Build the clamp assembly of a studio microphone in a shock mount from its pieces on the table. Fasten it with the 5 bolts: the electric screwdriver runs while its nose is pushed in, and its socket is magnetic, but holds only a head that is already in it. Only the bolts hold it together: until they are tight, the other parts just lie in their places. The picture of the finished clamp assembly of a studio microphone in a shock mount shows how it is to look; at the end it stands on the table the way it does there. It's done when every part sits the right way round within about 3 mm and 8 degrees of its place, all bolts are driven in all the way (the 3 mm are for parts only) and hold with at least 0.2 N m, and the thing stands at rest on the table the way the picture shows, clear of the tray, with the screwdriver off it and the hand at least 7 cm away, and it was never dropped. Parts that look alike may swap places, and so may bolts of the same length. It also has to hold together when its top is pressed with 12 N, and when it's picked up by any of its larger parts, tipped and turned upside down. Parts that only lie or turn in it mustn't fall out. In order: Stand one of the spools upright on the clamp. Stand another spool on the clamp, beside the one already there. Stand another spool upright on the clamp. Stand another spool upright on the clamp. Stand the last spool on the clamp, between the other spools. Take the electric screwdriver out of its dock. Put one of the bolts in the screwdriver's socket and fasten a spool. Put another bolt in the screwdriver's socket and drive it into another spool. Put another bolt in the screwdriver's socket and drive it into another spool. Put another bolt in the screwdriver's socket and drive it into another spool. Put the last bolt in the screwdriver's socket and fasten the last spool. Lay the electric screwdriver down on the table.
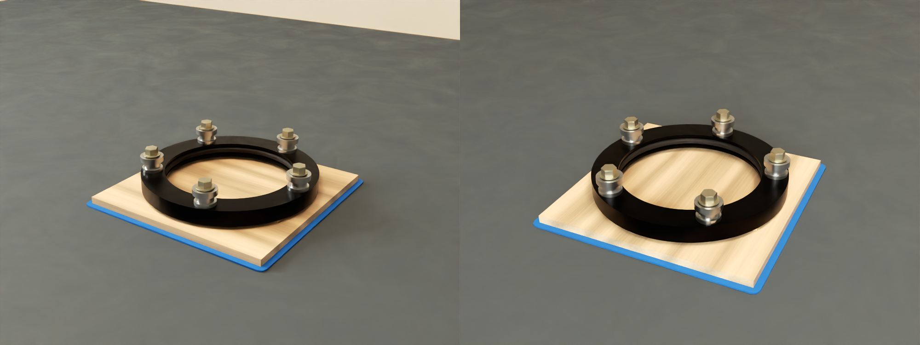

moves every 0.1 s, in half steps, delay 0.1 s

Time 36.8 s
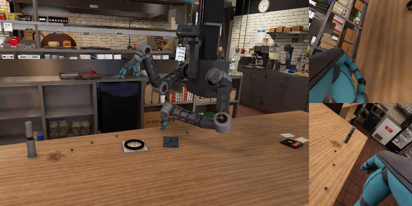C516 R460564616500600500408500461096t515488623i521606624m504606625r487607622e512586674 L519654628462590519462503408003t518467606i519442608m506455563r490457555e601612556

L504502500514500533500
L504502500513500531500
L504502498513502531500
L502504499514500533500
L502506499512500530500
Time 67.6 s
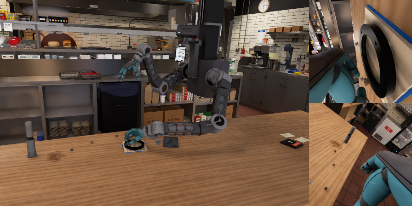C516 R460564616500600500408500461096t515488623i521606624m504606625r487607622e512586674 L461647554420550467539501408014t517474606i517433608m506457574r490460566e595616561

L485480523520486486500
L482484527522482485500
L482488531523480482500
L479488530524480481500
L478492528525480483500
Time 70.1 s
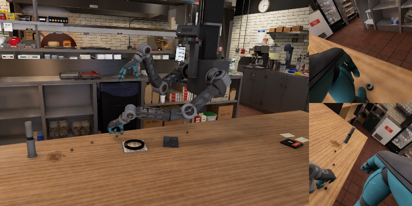C516 R460564616500600500408500461096t515488623i521606624m504606625r487607622e512586674 L440652592499597525599504488014t517474606i517433608m506457574r490460566e554606585

hold
hold
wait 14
L498502501
L499504503
L503504505
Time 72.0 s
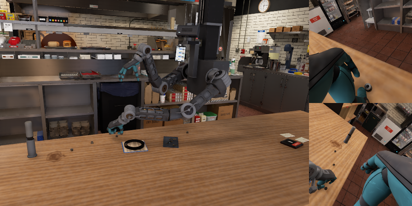C516 R460564616500600500408500461096t515488623i521606624m504606625r487607622e512586674 L440652592500597526599503489014t517474606i517433608m506457574r490460566e553606585

L506506508
L506508508
L503508507
L501508506
L501508506
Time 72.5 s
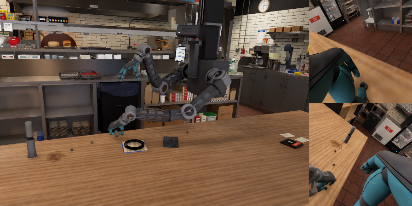C516 R460564616500600500408500461096t515488623i521606624m504606625r487607622e512586674 L441654594500597526599503489014t517474606i517433608m506457574r490460566e554608585

L502510504
L501512502
L500512500
L500508500
L500506500
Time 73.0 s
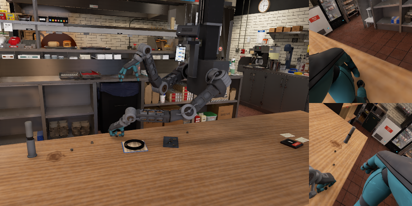C516 R460564616500600500408500461096t515488623i521606624m504606625r487607622e512586674 L441657595500597526599503489014t517474606i517433608m506457574r490460566e554608586

L500506500
L500506500
L500504500
L500504500
L500506500
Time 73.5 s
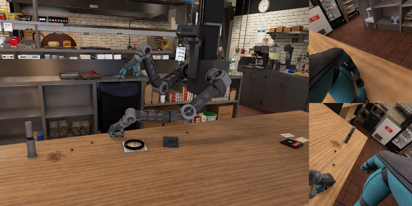C516 R460564616500600500408500461096t515488623i521606624m504606625r487607622e512586674 L441658595500597526599503489014t517474606i517433608m506457574r490460566e554608587

L500500500
Lt500499501
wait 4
Lt500499500i500501500
Lt500495500i500505500
hold
Li501505500
Lt500498500i501505500
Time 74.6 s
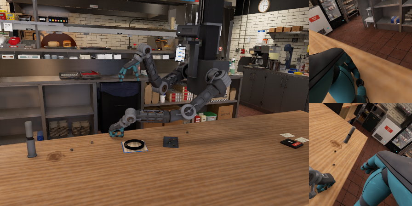C516 R460564616500600500408500461096t515488623i521606624m504606625r487607622e512586674 L441658595500597526599503489009t518470606i518436608m507457574r490460566e554608587

Li501505500
Lt500498500i500505500
Lt500497500i500503500
Lt500499499i500502499
Lt501497497i501504497m500500498r500500498
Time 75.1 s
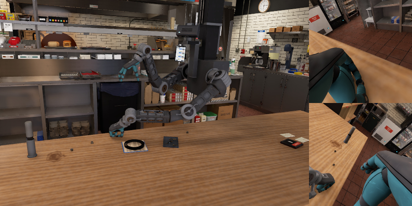C516 R460564616500600500408500461096t515488623i521606624m504606625r487607622e512586674 L441658595500597526599503489004t517468607i518442608m507457574r490460566e554608587

Lt500495497i501506496m500500497r500500497
Lm500500497r500500497
Lm500500497r500500497
Lm500500497r500500497
Lm500500497r500500497
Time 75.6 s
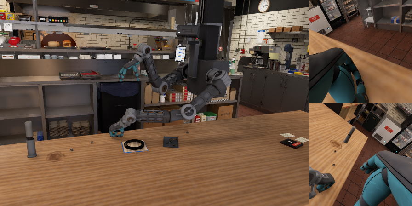C516 R460564616500600500408500461096t515488623i521606624m504606625r487607622e512586674 L441658595500597526599503489003t518468606i518441608m507457570r490460562e554608587

Lm500500497r500500497
Lm500500497r500499497e501506511
L500498500m500500497
L499494503498500501500m500500497r500499498
L498490501492500502500m500499498r500499499
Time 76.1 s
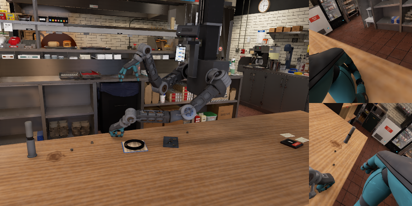C516 R460564616500600500408500461096t515488623i521606624m504606625r487607622e512586674 L442658595500597526599503489003t518467607i518441608m507457565r490459558e554609588

L498488501486500503500
L499486503478500504500m500499499r500499499
L499488503470500503500m500499499r499499499
L500492500468500502500
L500494500466500503500r500499500
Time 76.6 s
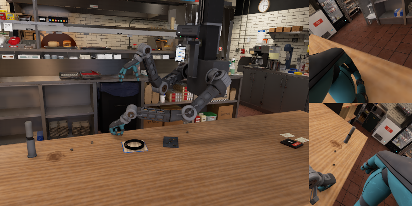C516 R460564616500600500408500461096t515488623i521606624m504606625r487607622e512586674 L441655595498600510599503488004t518467607i518441608m507455563r490457556e556611587

L500496500464500504500
L500500500466500503500
L500500500467500505500
L501500502465500506500
L501500502464500504500
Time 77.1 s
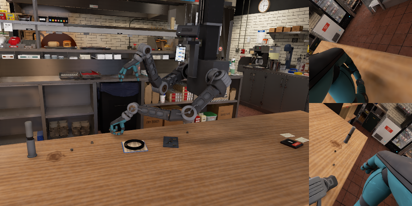C516 R460564616500600500408500461096t515488623i521606624m504606625r487607622e512586674 L441654593494597478599503487004t518467607i518441608m507455563r490457556e557612587

L502500504466500503500
L500500504466500503500
L501502502466500503500
L500500500464500504500
L500500500464500504500
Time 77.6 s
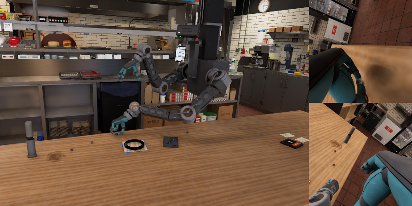C516 R460564616500600500408500461096t515488623i521606624m504606625r487607622e512586674 L441654593490584447599503486004t518467607i518441608m507455563r490457556e557613590

L500502500466500503500
L501504502466500503500
L501504502469500504500
L501506502473500504500
L501504502481500502500
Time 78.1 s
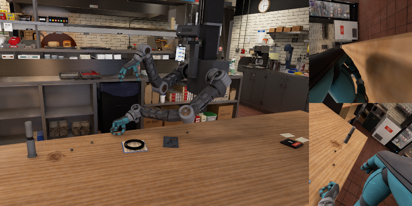C516 R460564616500600500408500461096t515488623i521606624m504606625r487607622e512586674 L441654592488563423599502486004t518467607i518441608m507455563r490457556e555613593

L500502500487500502500
L500502500
hold
hold
hold
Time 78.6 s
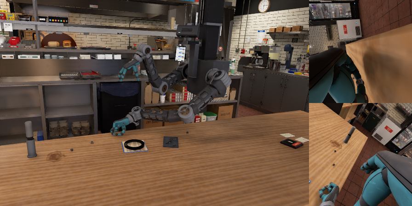C516 R460564616500600500408500461096t515488623i521606624m504606625r487607622e512586674 L441654592487555417599502485004t518467607i518441608m507455563r490457556e555614595

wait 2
L500502500
L502506499
L500508500
L500508500
L501504502
L501506502
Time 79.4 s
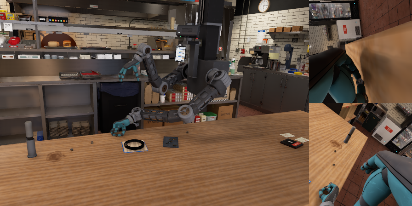C516 R460564616500600500408500461096t515488623i521606624m504606625r487607622e512586674 L441656592487555417599502485004t518467607i518441608m507455563r490457556e555614595

L500506500
L500500500
hold
hold
hold
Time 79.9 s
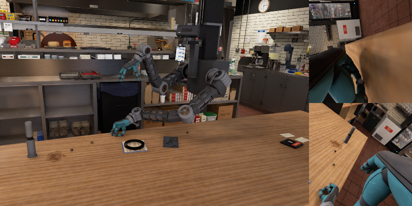C516 R460564616500600500408500461096t515488623i521606624m504606625r487607622e512586674 L441656592487555417599502485004t517467606i518441608m507455563r490457556e555614596

hold
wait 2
Lt500497498i501504498
Lt500499500i500501500
Lt500502500i500498500
Lt500505501i499496500
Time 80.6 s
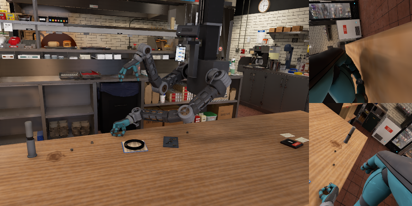C516 R460564616500600500408500461096t515488623i521606624m504606625r487607622e512586674 L441656592487555417599502485004t517467607i518441608m507455563r490457556e555614596

Lt500508500i499491500m500501502r500501501
Lt500505500m500501506r500501505
Lr500501505
Lm500500506r500501505
Lt500499500m500500506r500501505
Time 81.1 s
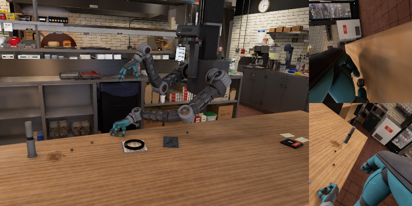C516 R460564616500600500408500461096t515488623i521606624m504606625r487607622e512586674 L441656592487555417599502485015t517474607i517432608m507456567r490458560e555614596

Lr500501504
Lr500501503
Lm500500501
hold
hold
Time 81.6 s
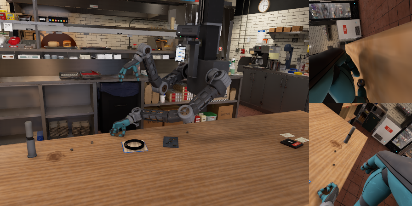C516 R460564616500600500408500461096t515488623i521606624m504606625r487607622e512586674 L441656592487555417599502485014t517474607i517432608m507456574r490460566e555614596

L500498500502500499500
L500498500506500499500
L499496498515500499500
L499496498523500498500
L501496497529500495500
L500494500533500495500
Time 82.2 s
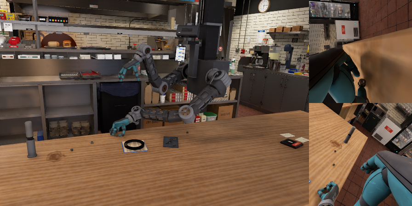C516 R460564616500600500408500461096t515488623i521606624m504606625r487607622e512586674 L441655592487563424599502486014t517473607i517432608m507456574r490460566e556614594

L499494498536500496500
L501494497536500496500
L501494497536500496500
L499496498536500496500
L499500498536500496500
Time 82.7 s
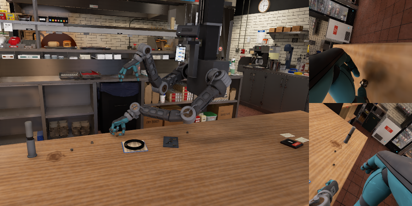C516 R460564616500600500408500461096t515488623i521606624m504606625r487607622e512586674 L441655592491585448599503486014t517473607i517432608m507456574r490460566e557614590

L501500497536500496500
L501500497536500496500
L499502498534500497500
L498500501534500497500
L498500501536500496500
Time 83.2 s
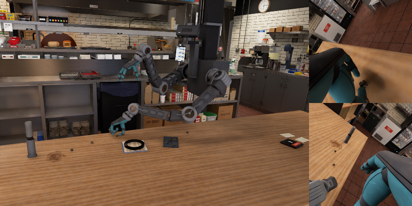C516 R460564616500600500408500461096t515488623i521606624m504606625r487607622e512586674 L442655593494598479599503487014t517473607i517432608m507456574r490460566e557613588

L499500498536500496500
L498500496536500496500
L498500496536500496500
L497500493536500496500
L497500490533500495500
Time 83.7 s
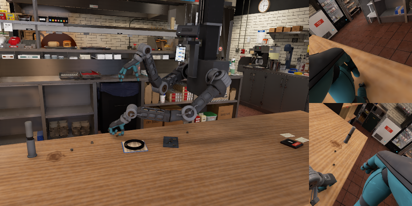C516 R460564616500600500408500461096t515488623i521606624m504606625r487607622e512586674 L441655594498599513599503488014t517473607i517432608m507456574r490460566e556611588

L497498488530500497500
L497498490523500498500
L497498493515500499500
L498500496506500499500
L500500500502500499500
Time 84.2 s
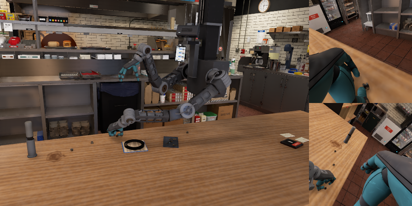C516 R460564616500600500408500461096t515488623i521606624m504606625r487607622e512586674 L440655592501593537599503489014t517473607i517432608m507456574r490460566e551606588

hold
hold
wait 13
L501500502500498500500
L502500504500496500500
L507500505500492500500
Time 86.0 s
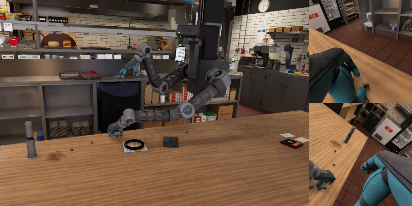C516 R460564616500600500408500461096t515488623i521606624m504606625r487607622e512586674 L440655593501593537599503490014t517473607i517432608m507456574r490460566e551606588

L509500505500490500500
L509504505500492500500
L504504505
L502508504500498500500
L501510502
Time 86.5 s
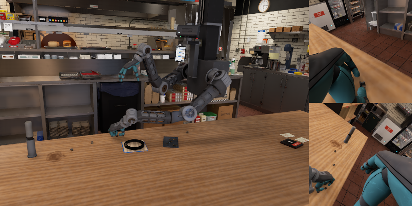C516 R461564616500600500408500461096t515488623i521606624m504606625r487607622e512586674 L442655594499593537600503496014t517473607i517432608m507456574r490460566e555610587

L501510502
L502508499
L500506500
L499508498
L498506501
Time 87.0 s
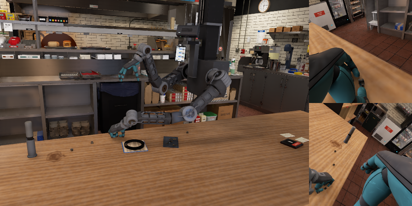C516 R460564616500600500408500461096t515488623i521606624m504606625r487607622e512586674 L442658594498593537600503497014t517473607i517432608m507456574r490460566e556611588

L500500500
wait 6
Lt500498500i500502500
Lt500498499i500503499
Lt500495498i501505498m500500497r500500497
Lt500494498i501506497
